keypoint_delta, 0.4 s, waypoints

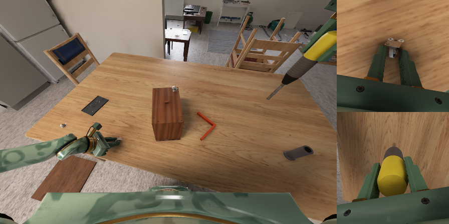R 388 145 300, -9 100 -1, -13 0 99, 37. L -278 568 221, 41 82 41, 70 0 -71, 22. Base. Head 0 54. Camera 586, 0 81 59, 100 0 0

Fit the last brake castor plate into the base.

R500499500495499537505500463 L500502501 E500499
